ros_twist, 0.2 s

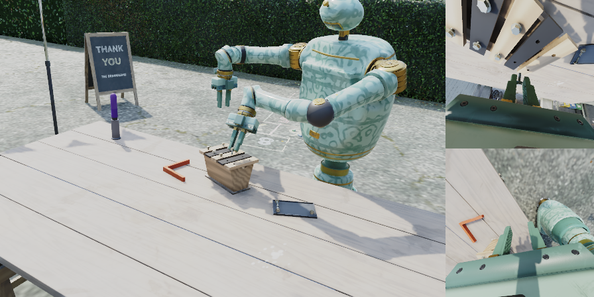R 418 -309 236, 0 0 -100, -99 -17 0, 34. L 551 14 171, 52 30 -80, -52 85 -2, 14. Base. Camera 1235 1123 692, -46 -80 -38, -87 48 4

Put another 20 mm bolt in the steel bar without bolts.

right_twist: {linear: {x: 0.000, y: 0.000, z: 0.000}, angular: {x: 0.00, y: 0.00, z: 0.00}}
right_gripper: {position: 0.034}
left_twist: {linear: {x: 0.035, y: -0.051, z: -0.049}, angular: {x: 0.20, y: -0.13, z: -0.07}}
left_gripper: {position: 0.000}
cmd_vel: {linear: {x: 0.000, y: 0.000}, angular: {z: 0.00}}
